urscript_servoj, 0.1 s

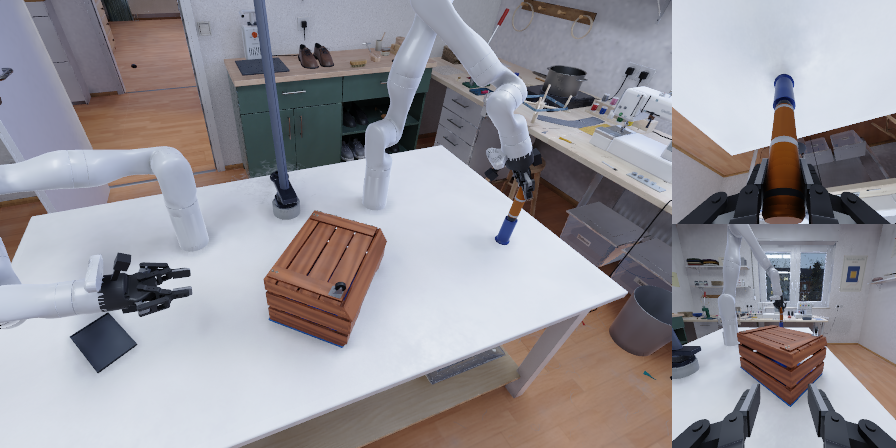R joints -74 74 -60 98 -14 72 121, 422 -340 199, 0 99 -15, 100 0 0, 50. L joints -17 14 20 118 24 26 128, 398 655 214, 18 45 -88, -93 38 0, 31. Camera 1016 -216 807, -71 29 -64, 36 93 3
servoj([-1.2985, 1.2978, -1.0385, 1.7152, -0.2461, 1.2576, 2.1047]) # right
rq_move(106) # right
servoj([-0.3049, 0.2509, 0.3448, 2.0586, 0.4199, 0.4503, 2.2352]) # left
rq_move(164) # left

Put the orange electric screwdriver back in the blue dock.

rq_move(91) # left
